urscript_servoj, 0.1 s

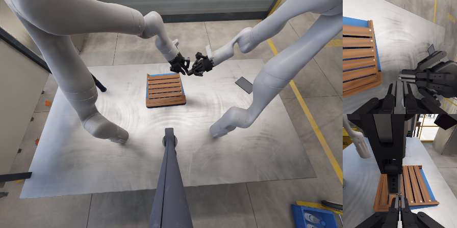R joints -20 23 -12 122 -54 60 138, 399 -158 218, 0 77 -64, 100 0 0, 2. L joints 39 23 -1 99 -37 42 -16, 389 -114 243, 0 -53 -84, 0 -84 53, 12. Camera -104 -3 800, 36 -2 -93, -6 -100 0
servoj([-0.3441, 0.4092, -0.2017, 2.1263, -0.9468, 1.0429, 2.4055]) # right
rq_move(250) # right
servoj([0.6861, 0.4073, -0.0199, 1.7290, -0.6472, 0.7289, -0.2710]) # left
rq_move(219) # left

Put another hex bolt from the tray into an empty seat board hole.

rq_move(255) # right
servoj([0.6858, 0.4287, -0.0244, 1.7194, -0.6533, 0.7165, -0.2638]) # left
